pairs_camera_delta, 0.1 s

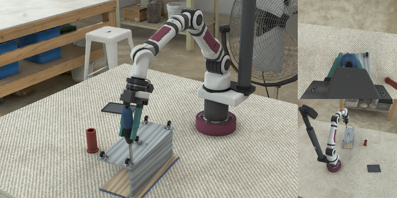R -65 108 1361, -18 98 3, -81 -17 56, 32. Camera 887, -3 -91 -41

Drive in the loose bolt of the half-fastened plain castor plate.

position x=+2 y=+4 z=+1 rotation rx=+0.5 ry=-0.4 rz=+0.8 grip=-32
